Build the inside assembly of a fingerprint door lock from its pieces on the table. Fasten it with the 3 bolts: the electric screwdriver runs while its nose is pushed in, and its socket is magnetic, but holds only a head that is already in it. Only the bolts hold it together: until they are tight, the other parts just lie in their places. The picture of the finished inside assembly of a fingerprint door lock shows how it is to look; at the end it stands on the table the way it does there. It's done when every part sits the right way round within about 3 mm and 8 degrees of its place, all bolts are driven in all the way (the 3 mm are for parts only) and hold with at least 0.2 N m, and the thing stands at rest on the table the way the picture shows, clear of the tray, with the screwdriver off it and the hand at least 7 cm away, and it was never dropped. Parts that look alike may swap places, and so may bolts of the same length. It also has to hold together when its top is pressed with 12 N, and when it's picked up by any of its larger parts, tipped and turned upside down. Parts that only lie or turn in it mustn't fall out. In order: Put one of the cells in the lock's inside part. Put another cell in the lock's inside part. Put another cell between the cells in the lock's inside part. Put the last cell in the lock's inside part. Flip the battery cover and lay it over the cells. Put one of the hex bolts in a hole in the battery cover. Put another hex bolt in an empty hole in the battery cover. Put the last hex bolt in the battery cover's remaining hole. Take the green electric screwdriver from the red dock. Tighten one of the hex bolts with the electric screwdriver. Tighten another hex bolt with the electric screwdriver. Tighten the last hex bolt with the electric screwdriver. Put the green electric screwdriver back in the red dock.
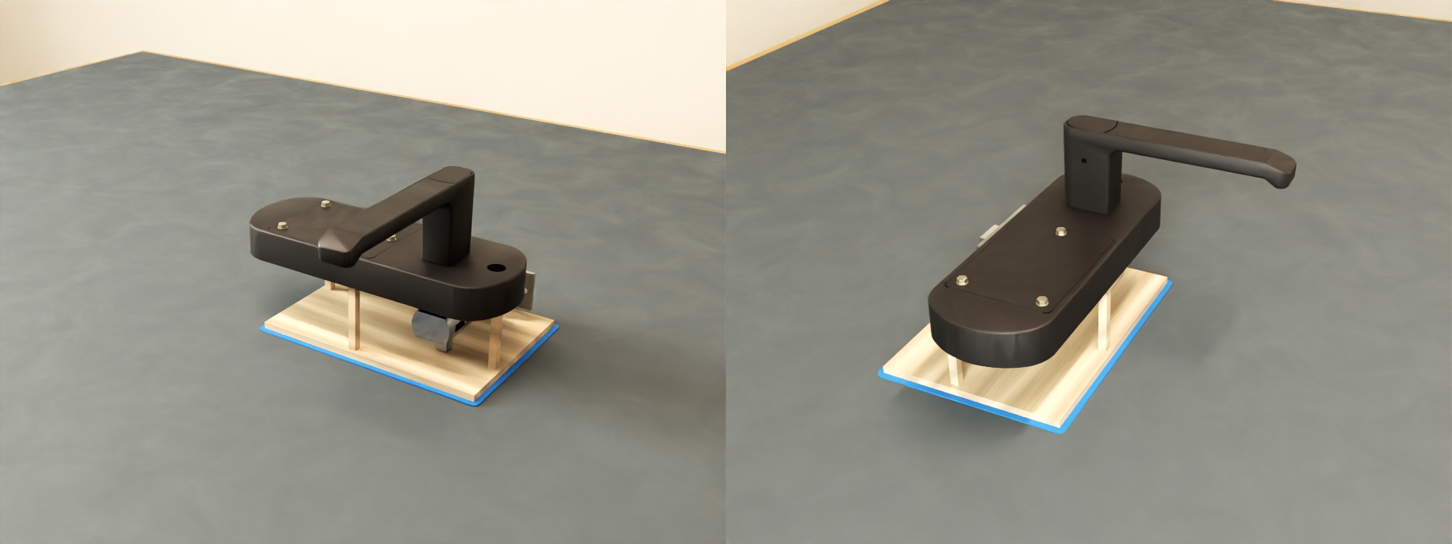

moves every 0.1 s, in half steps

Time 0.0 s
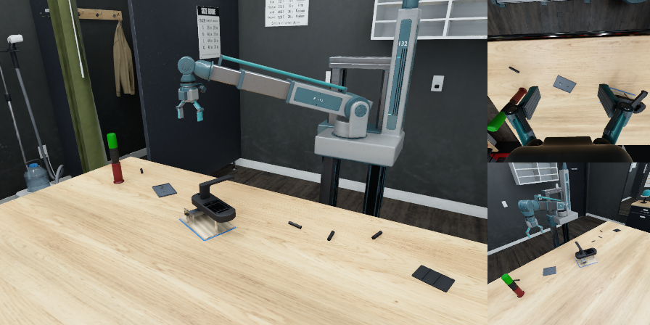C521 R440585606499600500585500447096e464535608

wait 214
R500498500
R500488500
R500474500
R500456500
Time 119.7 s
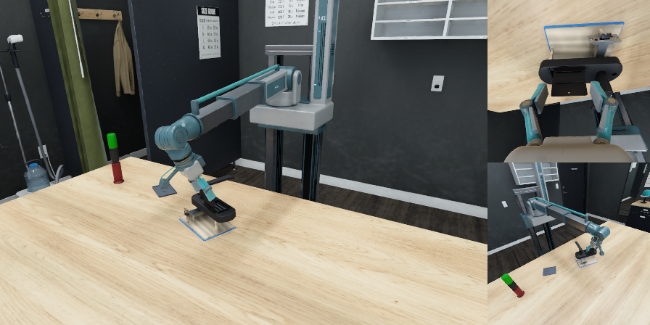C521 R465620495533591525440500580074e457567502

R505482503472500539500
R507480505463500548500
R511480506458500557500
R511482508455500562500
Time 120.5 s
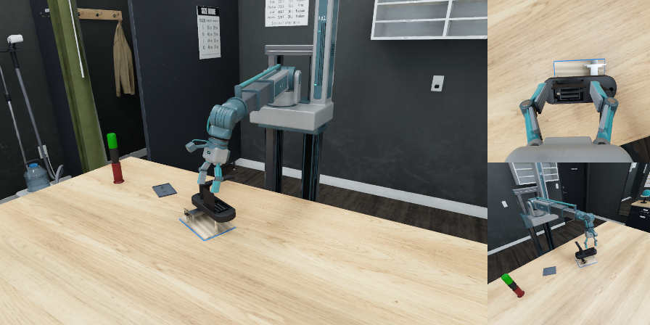C521 R468615497475595482440499580074e491560531

R513502508452500566500
R513506508452498566500
R513508508453498564500
R513512508455498562500
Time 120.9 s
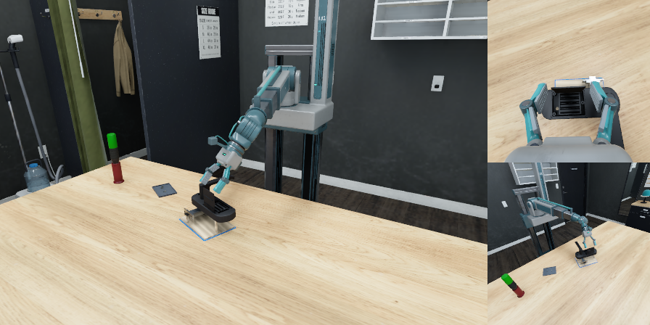C521 R470616499440567457441499580074e509572546

R511516506456498557500
R510518502458498555500
R510520502461498551500
R508520501463498548500
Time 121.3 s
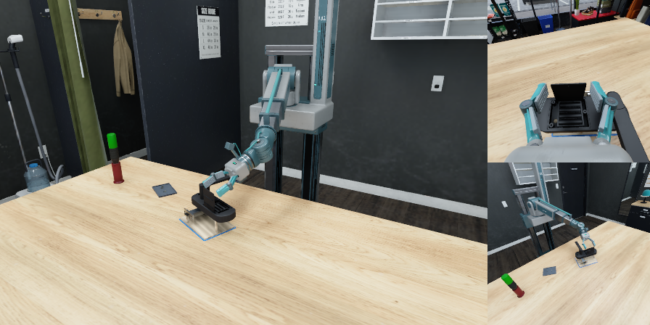C521 R471619500426538445440499580074e519590554

R506518501468498543500
R504514499471498537500
R504510499478498528500
R502508500485500521500
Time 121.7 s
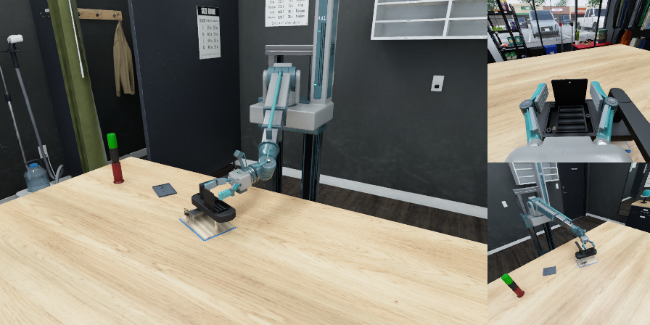C521 R472622500421510440440499580074e522605556

R502506500490500512500
R500504500495500507500
hold
hold
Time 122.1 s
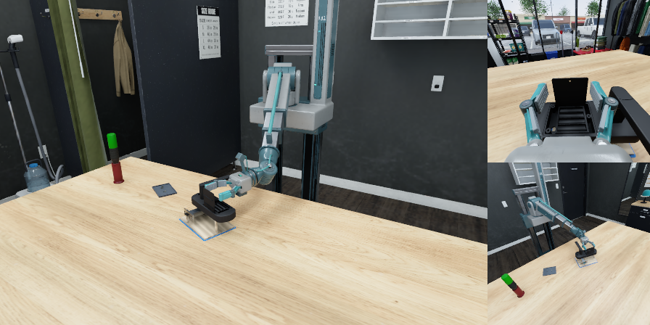C521 R472622500420505440440499580074e522609556

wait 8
R500500500500500500503
R498500498498500502500
R496500499
R491500495497500505500
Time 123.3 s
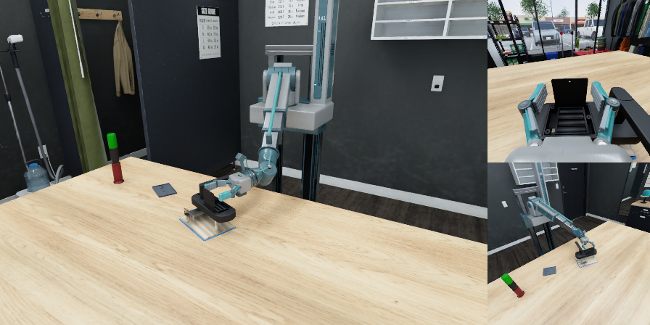C521 R472622500420504440440499580077e522610556

R489500494495500505495
R487502494
R489502494
R491500495
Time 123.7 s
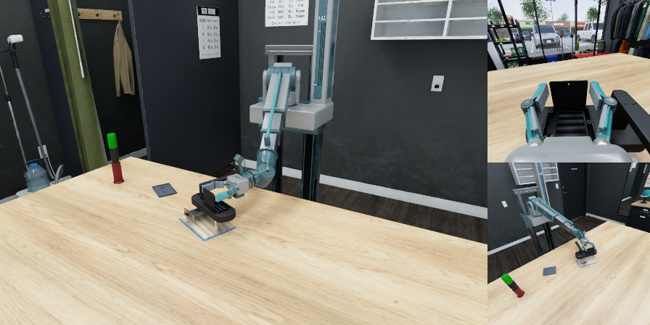C521 R470623499420501440440500580072e520611555

R495500495
hold
R500500498500500500487
R500500500
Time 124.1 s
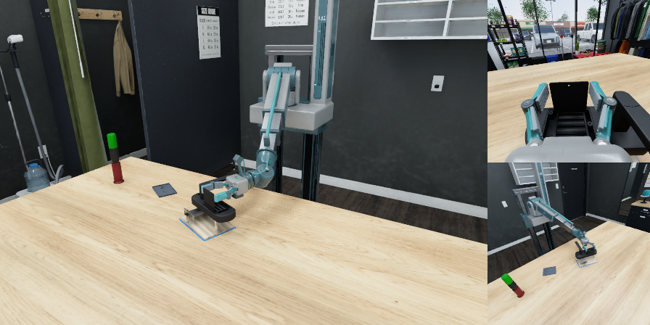C521 R469623498420501440440500580067e519611554

hold
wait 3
R500500500500500500490
hold
hold
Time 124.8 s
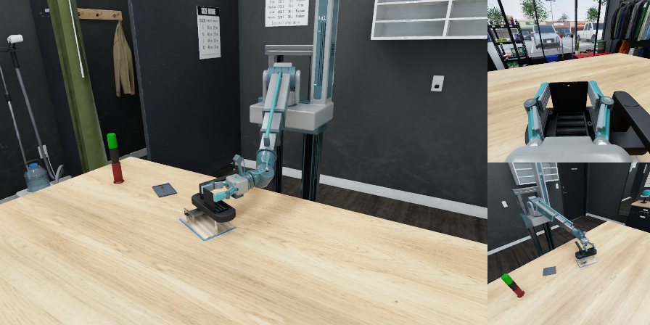C521 R469623498420501440440500580066e519611554

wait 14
R500498500
R500494500
R500488500
R500480500
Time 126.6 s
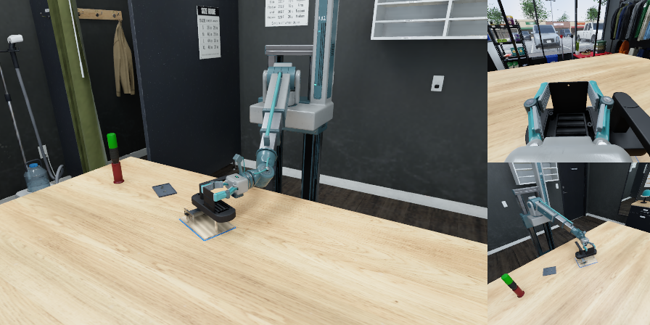C521 R469622498420501440440500580066e519611554

R500472500
R498464500
R498458500499500494500
R498452502498500484500
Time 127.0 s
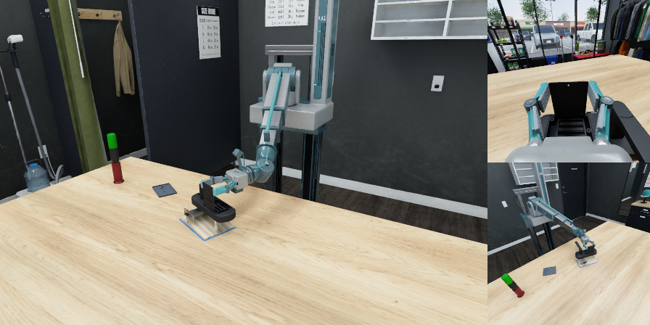C521 R469617498420501440440500580066e519606555

R499456506495502466500
R499466508494506446500
R500478510491510431500
R500490510490512423500
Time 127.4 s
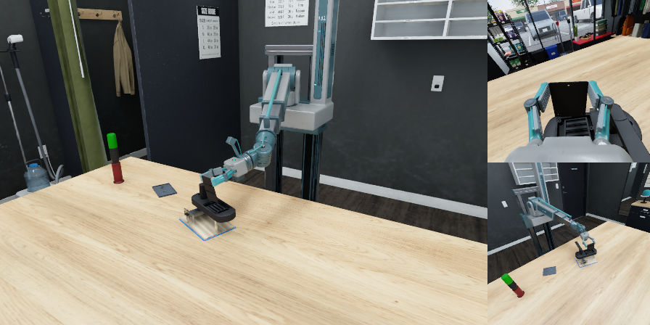C521 R469610499421520442445518581066e519591556

R502498510490516421500
R502504510492522422500
R503508508494526424500
R505512507496530424500
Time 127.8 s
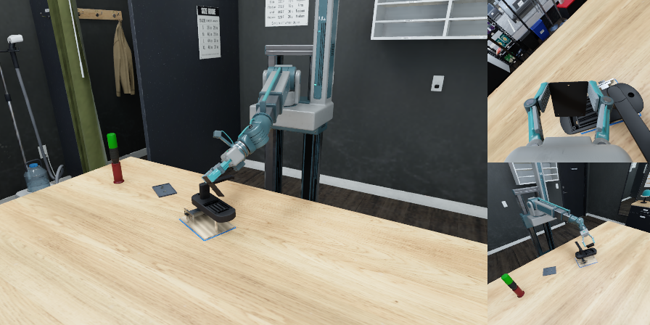C521 R468610501431551449468542585066e514577554

R505514507496534426500
R504516510499538427500
R504518512503542429500
R502520512506544432500
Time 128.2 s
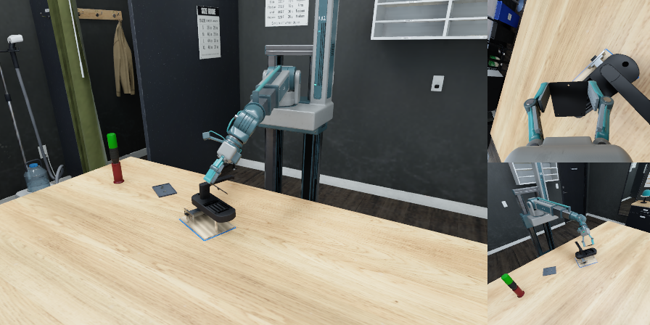C521 R468613503448576461506549587066e506567549

R502522512510548434500
R502524512512550437500
R502528512517552441500
R502530512520552444500
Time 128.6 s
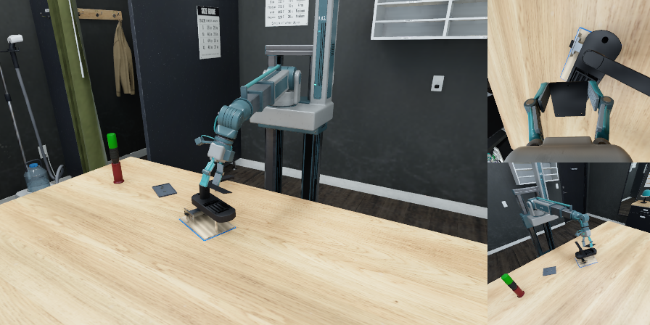C521 R469617505471593478546534582066e495562541

R502532512521550450500
R502534510521544456500
R501536508519538465500
R501536506516530473500
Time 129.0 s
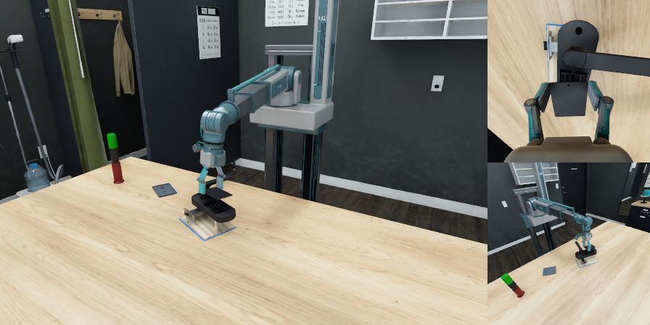C521 R469622507490599493571512570066e483564533

R501532506511522482500
R501526504509512491500
R500518502503506495500
hold
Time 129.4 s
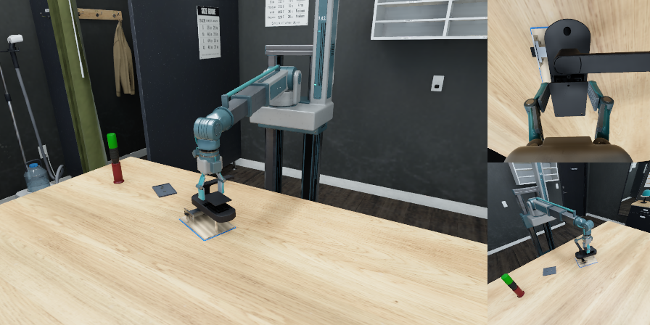C521 R469628508500600500579499561066e479568530

hold
R498500500500500500500
hold
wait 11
R500502500500500502500
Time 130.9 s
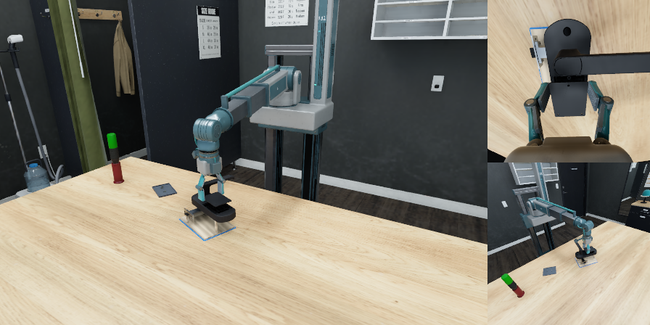C521 R469628508501600500580499561066e479568530

R502508500503500506500
R502514500504500512500
R500520500504500515500
R500520500504498515500
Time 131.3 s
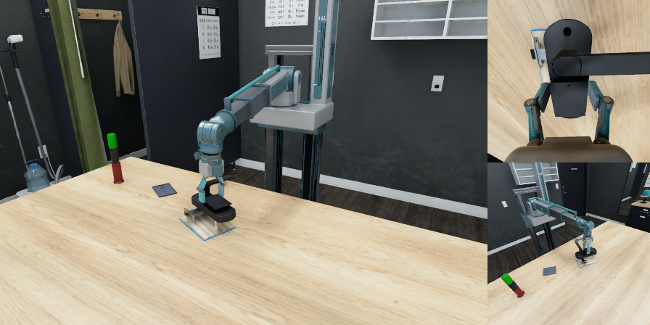C521 R469630507496600502579502561066e482570529

R500516500
R500512500
R500508500
R500506502
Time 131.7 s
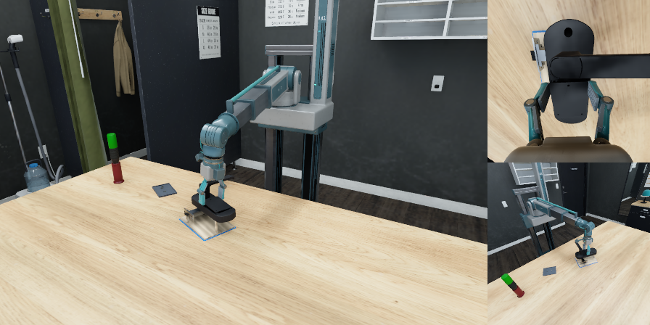C521 R469632508491600503579505561066e484572528

R502504502
hold
hold
R502502500502500498500
R502502500501500496500
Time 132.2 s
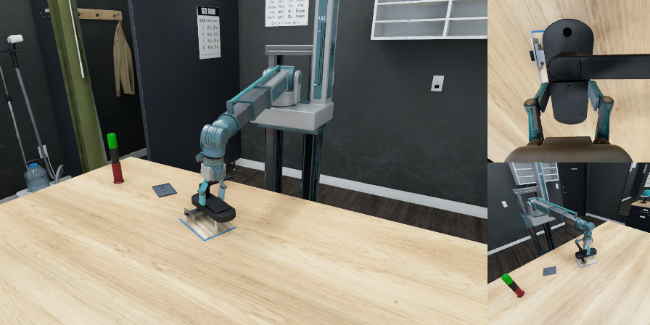C521 R469633508491600503579505561066e484573528

R502502500503502495500
R500502500503500493500
R500502500503500493500
R500504500
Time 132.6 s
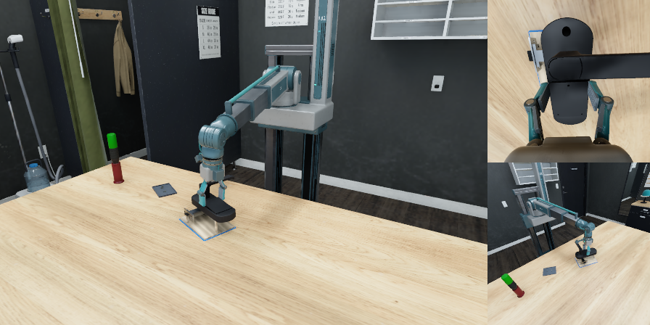C521 R469633508495600505579501561066e482573527

R500502500501500496500
R502502498
R502502498500500498500
hold
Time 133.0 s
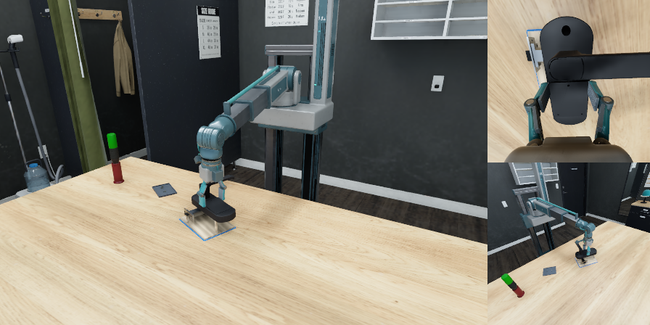C521 R469634507497600506579499561066e481573527

R500500500498500498500
R500500500
hold
hold
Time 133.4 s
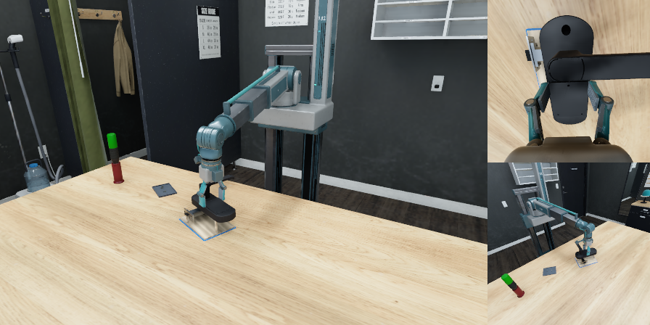C521 R469634507497600505580499561066e481573527

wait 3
R500500500500500500514
R500500500500500500507
hold
hold
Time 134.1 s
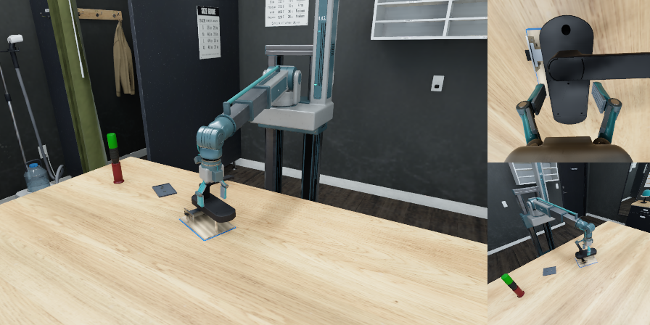C521 R469634507497600505579499561074e481573527

hold
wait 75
R500498500
R500496498
R500486498
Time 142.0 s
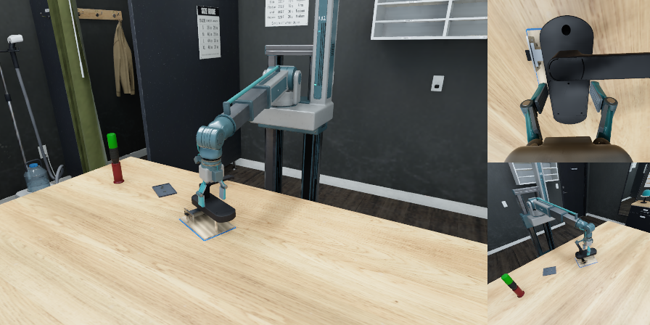C521 R469633507497600505579499561073e481573527

R500476498
R498454500496500503500
R498428502491504505500
R493402509485510506460
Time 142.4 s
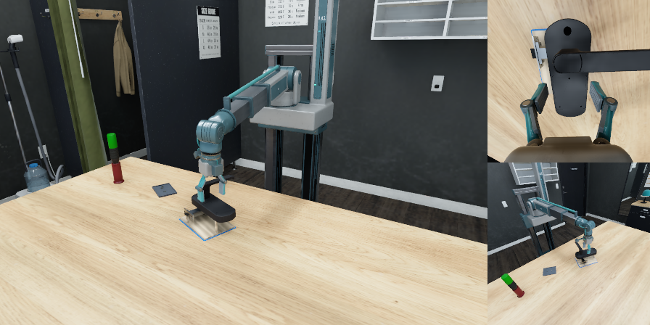C521 R469627507496600503580501560073e482567528

R485380519481520507460
R471380535479534507460
R457394551479550505500
R443422566480564503460
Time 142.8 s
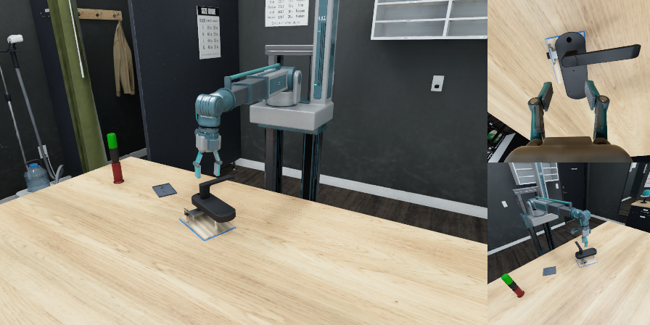C521 R466610511492600494587510549058e481551538

R437452575484574499468
R431482580485580496500
R429506580489582494500
R429524580491582491500
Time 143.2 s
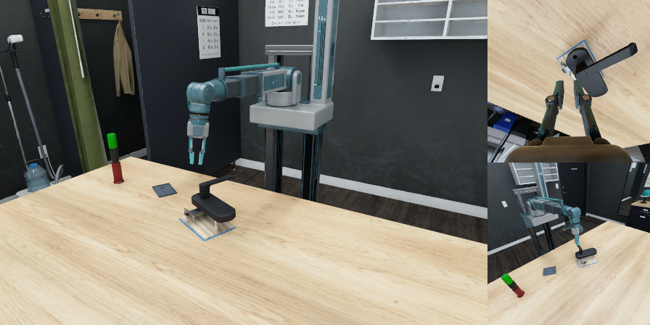C521 R454602525489599487599512502018e474547553

R429538578495582491500
R429550580496582490500
R431558580496582490500
R432566582498582488500
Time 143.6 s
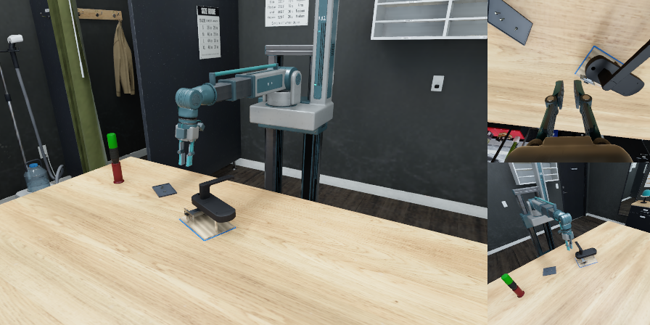C521 R443610538489599489590505456018e464553563

R432574582498582488500
R431580580500582488500
R433584579500582490500
R435588577502582490500
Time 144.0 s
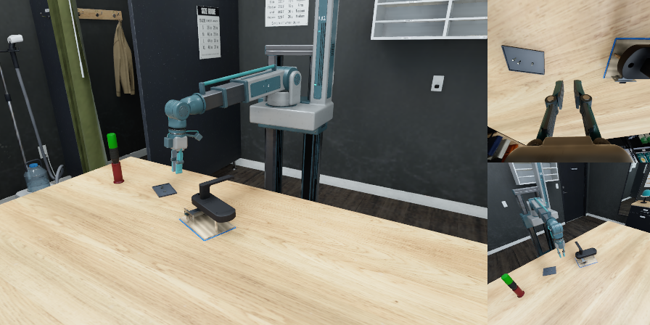C521 R431623551492599493560499420018e452564573

R437590577504580489500
R440588572504572489500
R449582565505564491500
R460570555503552493500
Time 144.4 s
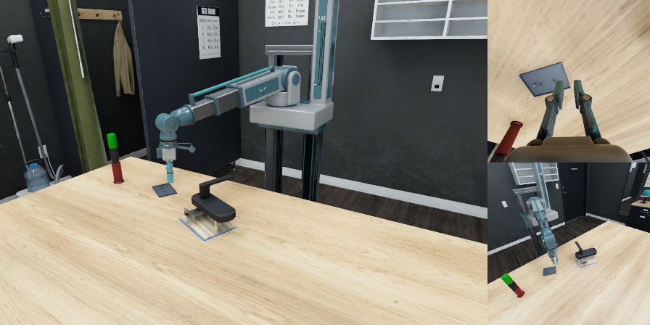C521 R421637564496600497520498402018e441576581

R468558543503542493500
R476544530503530495500
R484530517503518495500
R491520509502510498500
